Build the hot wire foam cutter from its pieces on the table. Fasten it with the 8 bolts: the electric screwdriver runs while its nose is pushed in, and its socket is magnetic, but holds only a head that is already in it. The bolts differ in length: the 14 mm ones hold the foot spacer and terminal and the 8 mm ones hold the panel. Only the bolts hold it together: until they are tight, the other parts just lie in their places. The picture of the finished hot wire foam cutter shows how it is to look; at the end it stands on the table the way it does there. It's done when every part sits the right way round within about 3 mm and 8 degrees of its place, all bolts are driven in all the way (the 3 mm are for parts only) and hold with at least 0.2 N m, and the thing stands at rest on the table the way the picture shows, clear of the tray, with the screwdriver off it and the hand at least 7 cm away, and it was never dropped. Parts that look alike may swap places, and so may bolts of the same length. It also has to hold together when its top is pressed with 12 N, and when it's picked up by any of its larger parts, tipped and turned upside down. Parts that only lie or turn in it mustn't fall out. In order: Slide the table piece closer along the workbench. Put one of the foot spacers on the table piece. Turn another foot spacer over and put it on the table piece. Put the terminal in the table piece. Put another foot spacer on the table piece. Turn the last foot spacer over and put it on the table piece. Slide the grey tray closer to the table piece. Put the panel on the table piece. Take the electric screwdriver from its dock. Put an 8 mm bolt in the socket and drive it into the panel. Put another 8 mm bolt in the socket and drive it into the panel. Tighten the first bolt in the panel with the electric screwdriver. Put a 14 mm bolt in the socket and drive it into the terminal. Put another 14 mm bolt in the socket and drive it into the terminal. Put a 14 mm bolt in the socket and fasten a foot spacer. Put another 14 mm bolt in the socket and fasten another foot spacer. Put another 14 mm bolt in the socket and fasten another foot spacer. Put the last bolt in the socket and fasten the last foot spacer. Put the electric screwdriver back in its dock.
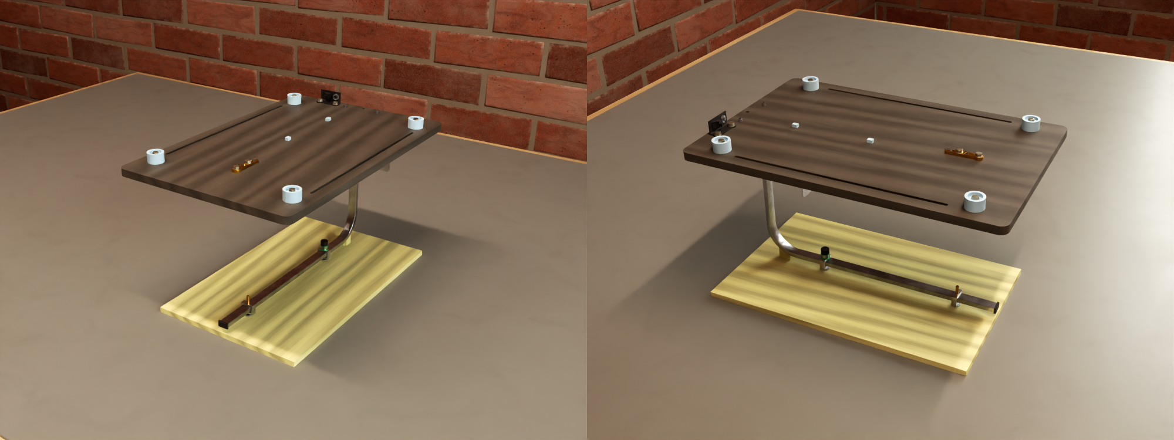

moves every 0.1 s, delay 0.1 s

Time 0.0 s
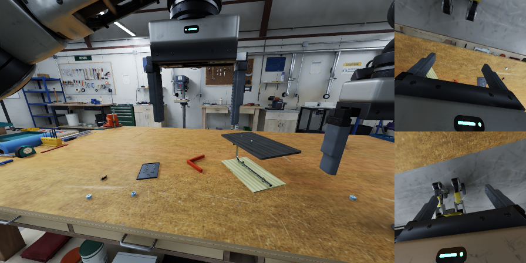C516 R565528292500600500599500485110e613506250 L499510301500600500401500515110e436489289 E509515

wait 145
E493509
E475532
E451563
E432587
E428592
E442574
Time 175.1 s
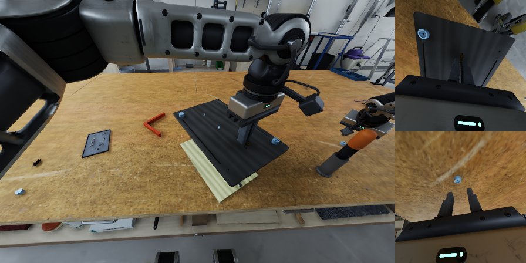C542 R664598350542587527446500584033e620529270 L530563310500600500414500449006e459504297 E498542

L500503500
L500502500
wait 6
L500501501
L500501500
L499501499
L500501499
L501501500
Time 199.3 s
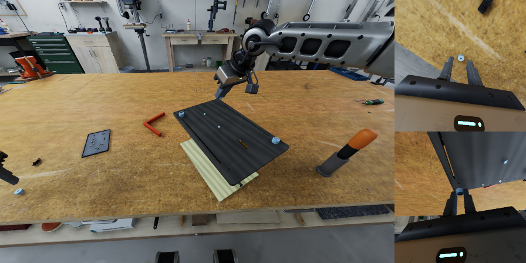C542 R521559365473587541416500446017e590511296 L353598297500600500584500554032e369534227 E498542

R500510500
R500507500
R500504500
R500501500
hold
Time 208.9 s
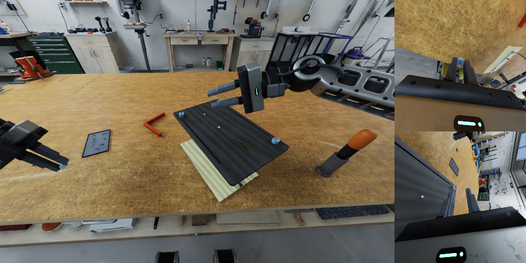C542 R508544331406531512470406516028e614532279 L406580304552586501572456553016e369532231 E498542

R493489470473494524500 L550479507501500483500
R495492477480494517500 L550478507501500483500
R497495486487496510500 L550478508501500483500
L550479508501500484500e502492515
L550479509501500484500
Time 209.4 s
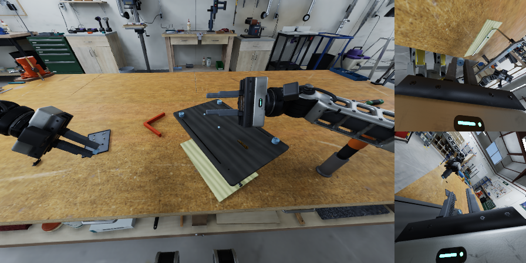C542 R505540319400501498498413550028e616544274 L433569308575566502556436552016e370530237 E498542

L550479509501500484500
R500501500500500500500 L549479509501500483500e505494521
L549478509501499483500
L549477509501499484500
L549478508501500484500
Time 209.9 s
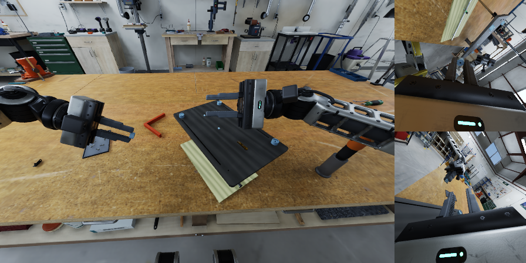C542 R505541319400501498498413550028e616544274 L459558312591541502534422552016e372527248 E498542

L549478508501500484500e511498529
L549477508501499484500
L548477509502499484500
L547478508502500484500
L540482507501500486500
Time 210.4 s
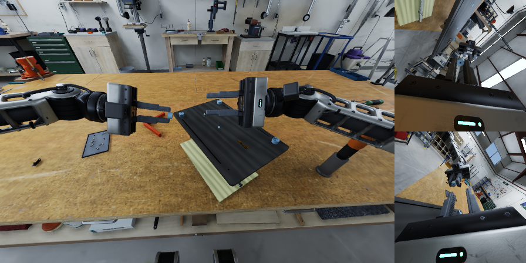C542 R505540319400501498498413550028e616544274 L485545317599514503510414551016e378526264 E498542

L529486506501499489500
L517492505501499493500
L507497502
hold
hold
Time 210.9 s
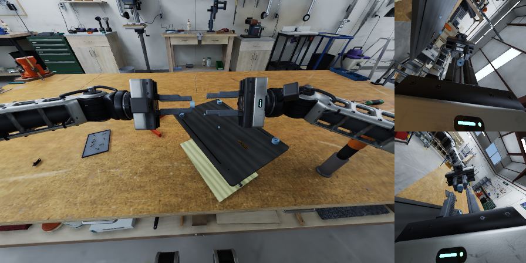C542 R505540319400501498498413550028e616544274 L497540318600500503498413550016e384532274 E498542

hold
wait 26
R498500500
R495500500
R491500499
R488500499
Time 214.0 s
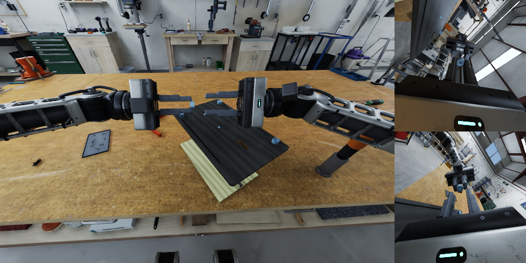C542 R504540319400501498498413550028e615544275 L496540318600500503498413550016e384532274 E498542

R487500499500501500500
R488500500
R490500499
R493500500
R495500500
